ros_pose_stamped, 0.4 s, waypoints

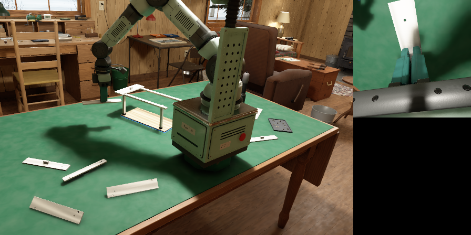R 444 252 914, 1 0 -100, -96 27 -1, 7. Camera -661 738 1392, 69 -58 -42, -61 -79 8
pose: {position: {x: 0.4435, y: 0.2523, z: 0.9139}, orientation: {x: -0.606, y: 0.796, z: -0.002, w: 0.004}}
gripper: {position: 0.0068}

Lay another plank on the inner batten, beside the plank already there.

pose: {position: {x: 0.4648, y: 0.1635, z: 0.9490}, orientation: {x: -0.768, y: 0.641, z: -0.002, w: 0.001}}
gripper: {position: 0.0004}
